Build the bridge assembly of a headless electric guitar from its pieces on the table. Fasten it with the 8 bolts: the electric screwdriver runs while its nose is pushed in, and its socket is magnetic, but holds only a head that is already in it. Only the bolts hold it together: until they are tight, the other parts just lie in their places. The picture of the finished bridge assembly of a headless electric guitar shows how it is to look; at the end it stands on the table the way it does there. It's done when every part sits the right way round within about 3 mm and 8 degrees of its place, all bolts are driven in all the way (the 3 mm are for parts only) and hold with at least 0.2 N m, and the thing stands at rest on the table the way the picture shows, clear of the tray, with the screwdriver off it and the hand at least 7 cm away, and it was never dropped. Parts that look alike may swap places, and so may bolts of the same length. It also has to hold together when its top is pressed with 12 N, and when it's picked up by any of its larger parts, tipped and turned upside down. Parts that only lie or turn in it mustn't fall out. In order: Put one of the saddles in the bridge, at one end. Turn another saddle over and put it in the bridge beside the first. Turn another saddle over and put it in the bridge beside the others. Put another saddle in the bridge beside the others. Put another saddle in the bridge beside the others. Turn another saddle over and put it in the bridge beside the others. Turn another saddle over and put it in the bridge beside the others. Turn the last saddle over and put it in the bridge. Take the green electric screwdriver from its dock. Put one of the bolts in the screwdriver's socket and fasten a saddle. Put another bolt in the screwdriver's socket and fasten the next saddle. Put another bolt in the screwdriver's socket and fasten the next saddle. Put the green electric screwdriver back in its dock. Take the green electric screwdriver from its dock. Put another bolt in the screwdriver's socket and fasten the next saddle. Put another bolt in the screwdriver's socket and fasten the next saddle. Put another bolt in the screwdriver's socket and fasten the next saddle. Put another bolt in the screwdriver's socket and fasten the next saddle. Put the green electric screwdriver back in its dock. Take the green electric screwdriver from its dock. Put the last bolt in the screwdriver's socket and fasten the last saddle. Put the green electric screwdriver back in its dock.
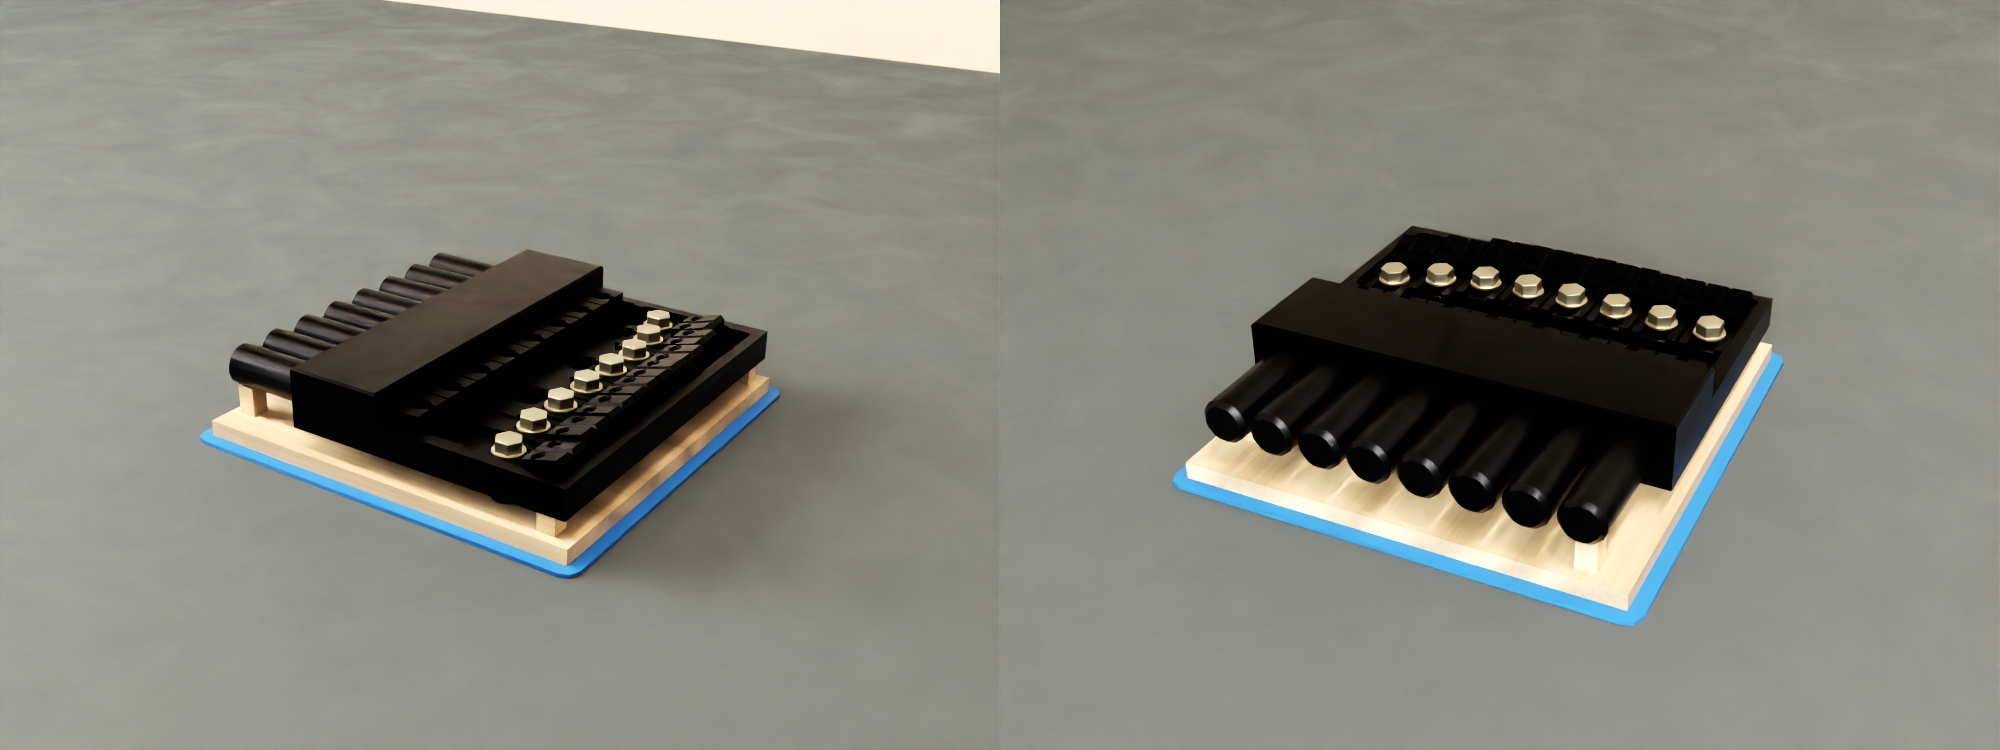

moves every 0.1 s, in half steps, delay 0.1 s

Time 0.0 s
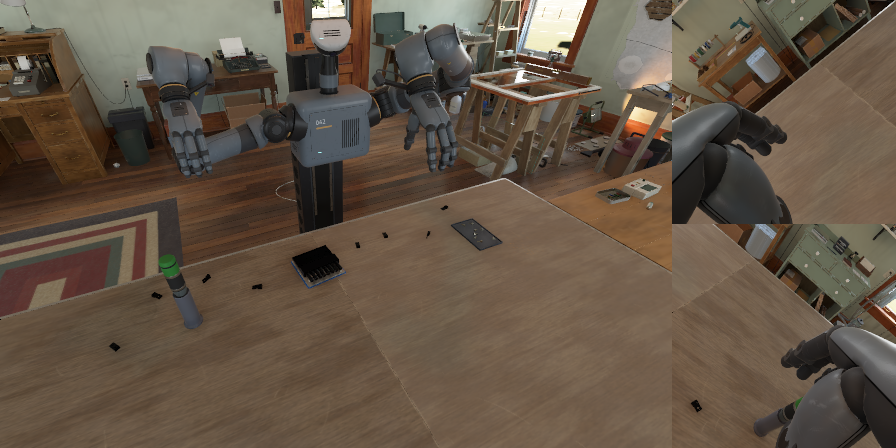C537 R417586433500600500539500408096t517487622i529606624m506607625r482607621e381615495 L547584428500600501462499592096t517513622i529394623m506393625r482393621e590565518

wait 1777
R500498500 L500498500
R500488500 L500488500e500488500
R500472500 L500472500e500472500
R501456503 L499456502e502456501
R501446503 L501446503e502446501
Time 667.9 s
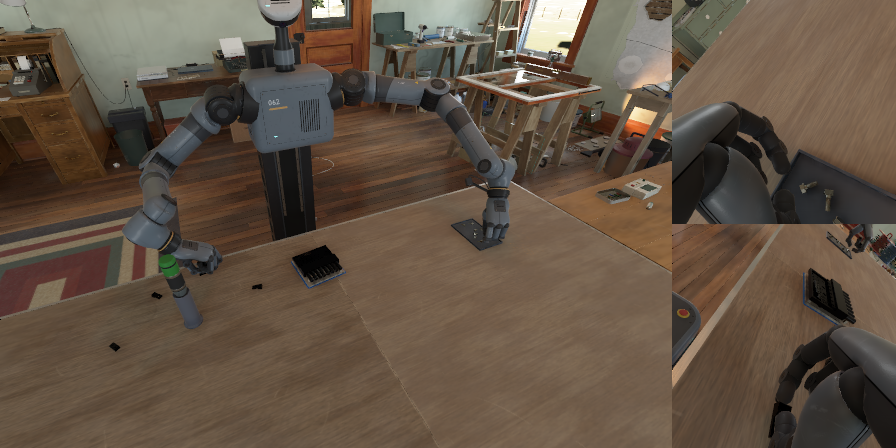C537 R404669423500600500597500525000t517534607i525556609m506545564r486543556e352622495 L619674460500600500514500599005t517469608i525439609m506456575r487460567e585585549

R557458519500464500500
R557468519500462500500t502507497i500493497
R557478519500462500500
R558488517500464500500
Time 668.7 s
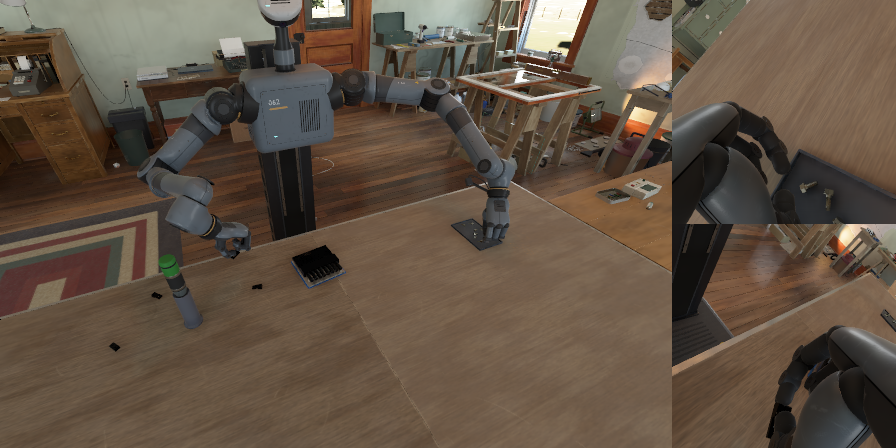C537 R427658430500600500572500570000t517534608i525554609m506545564r486543556e360622479 L619674460500600500514500599005t517469608i525439609m506456575r487460567e585585549

R561500520498464499500e530486452
R563500521501464498500i500495497e535484450
R562500519500464500500e539482447
R562500519500462500500e544484450
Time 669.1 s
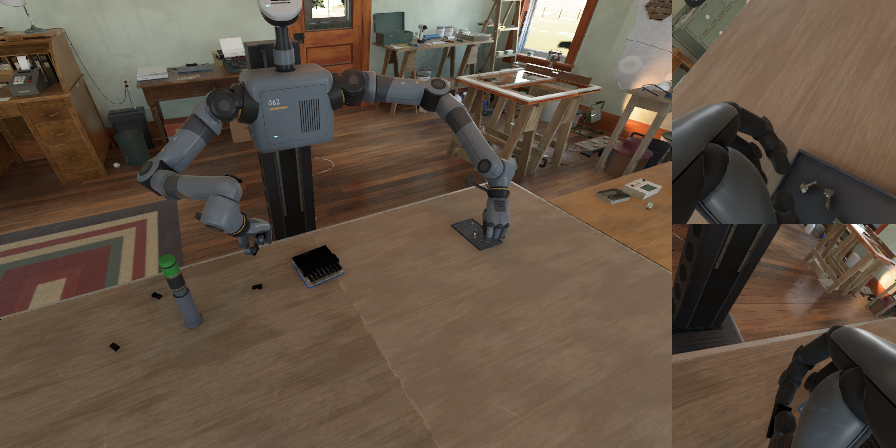C537 R440659434500600500550500587000t517534608i525554609m506545564r486543556e366618468 L619674460500600500514500599005t517469608i525439609m506456575r487460567e585585549

R559500520501462498500e548484451
R559500520501464498500e551484455
R558500521500464500500e553482455
R558498521498464499500e554474456
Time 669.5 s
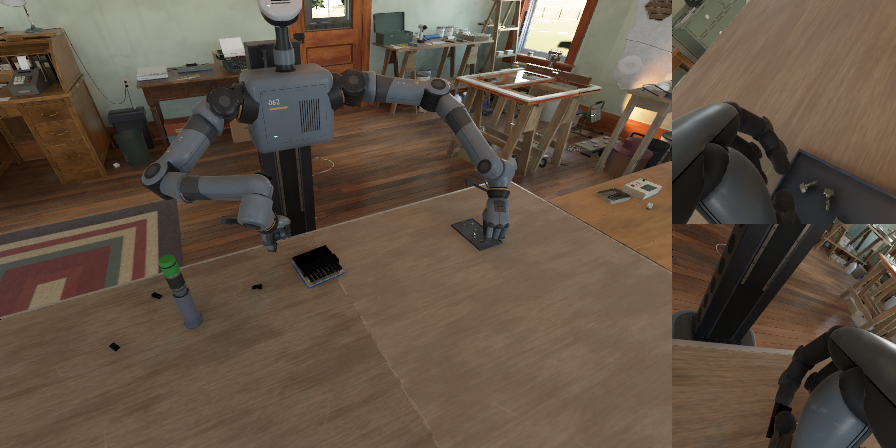C537 R453659438499600501524500597000t517534608i525554609m506545564r486543556e376615457 L619674460500600500514500599005t517469608i525439609m506456575r487460567e585585549

R558502521501464498500e558472458
R561504520501464498500e567478462
R562504519500462500500e572478466
R560502518498462499500i500495498e574478471
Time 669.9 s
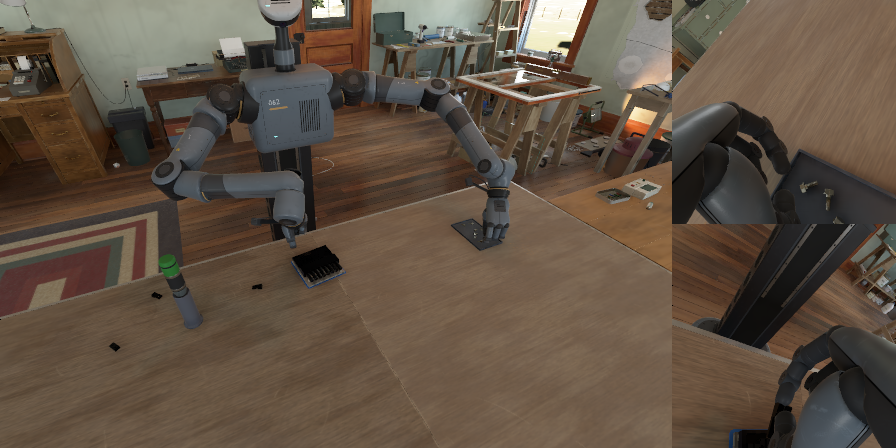C537 R466659443500600501497499600000t517534608i525554609m506545564r486543556e389610448 L619674460500600500514500599005t517469608i525439609m506456575r487460567e585585549

R550504516498468499500e565476476
R538504513500474500500
R523502508500484500500
R509502504
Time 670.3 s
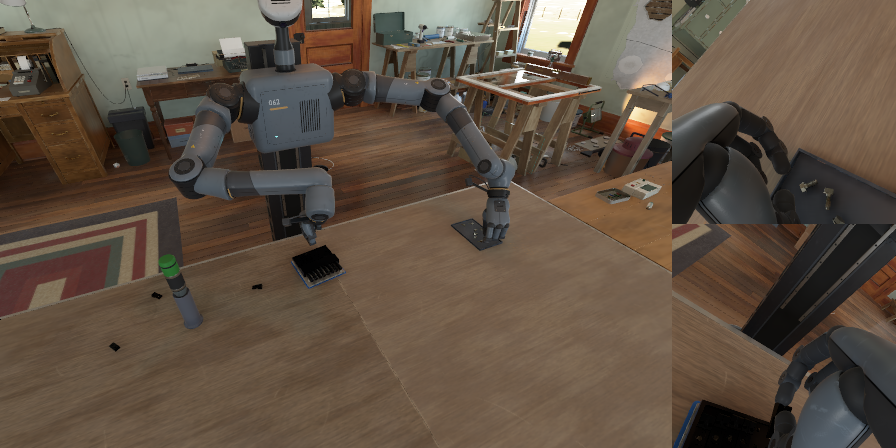C537 R477660445499600500472500596000t517534608i525554609m506545564r486543556e404605443 L620674460500600500514500599005t517469608i525439609m506456575r487460567e585585549

R502500501
hold
hold
hold
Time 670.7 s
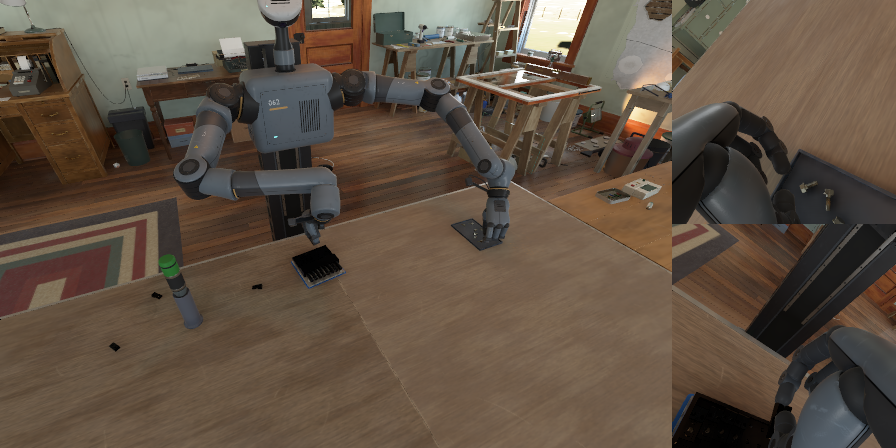C537 R478660446499600500470500595000t517534608i525554609m506545564r486543556e405606443 L619674460500600500514500599005t517469608i525439609m506456575r487460567e585585549

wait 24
Rt502509495
hold
Ri500496498
hold
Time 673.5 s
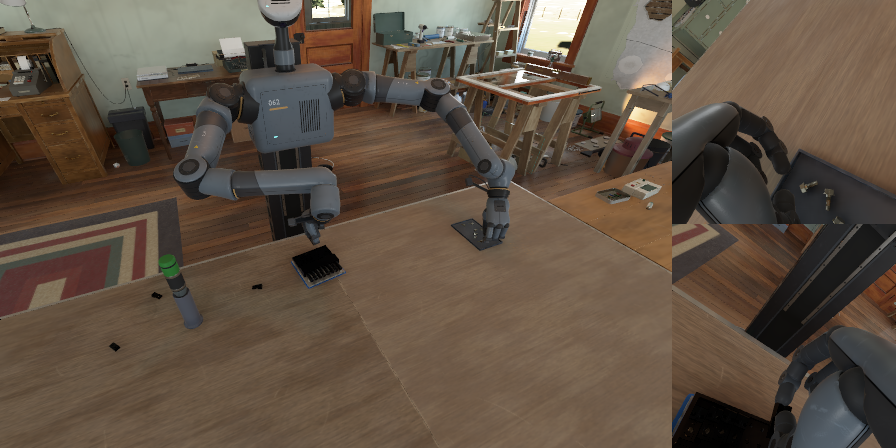C537 R478660446499600500470500595000t517534607i525554609m506545564r486543556e405606443 L619674460500600500514500599005t517469608i525439609m506456575r487460567e585585549

hold
hold
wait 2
R500510500
R500532500e503506503
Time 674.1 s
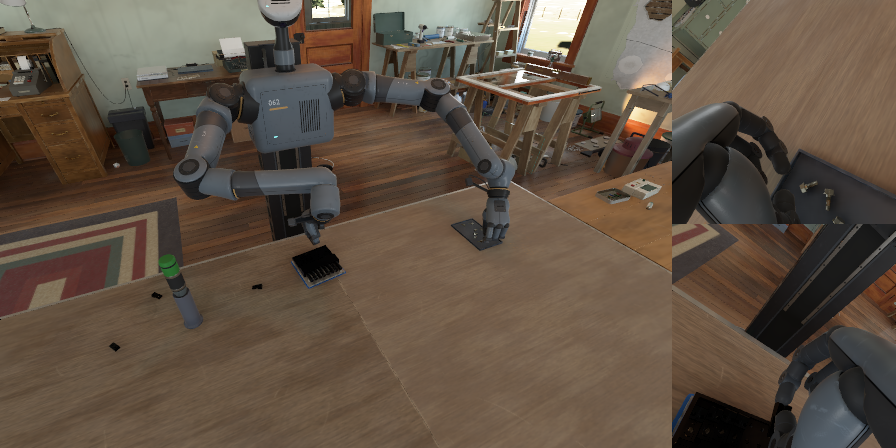C537 R478661446499600500470500595000t517534607i525554609m506545564r486543556e405606443 L619674460500600500514500599005t517469608i525439609m506456575r487460567e585585549

R499548502
R497546501
R497534501
R499516502
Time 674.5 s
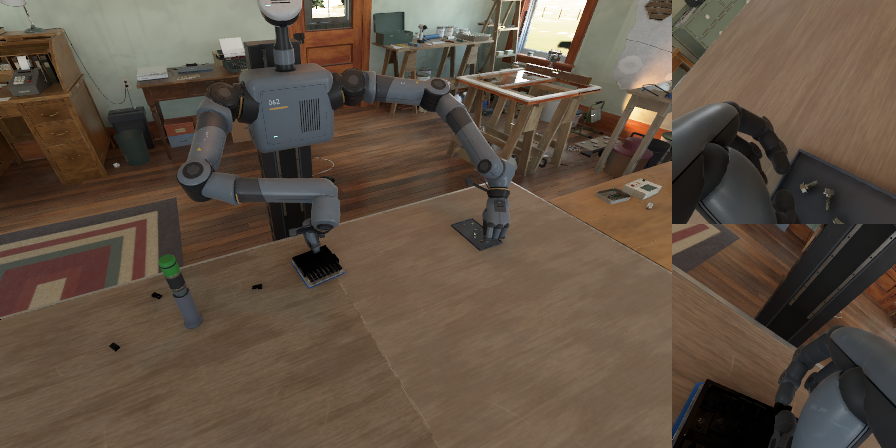C537 R478670446499600500470500595000t517534607i525554609m506545564r486543556e406608444 L619674460500600500514500599005t517469608i525439609m506456575r487460567e585585549

R500504500
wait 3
R500500500500502500500
hold
hold
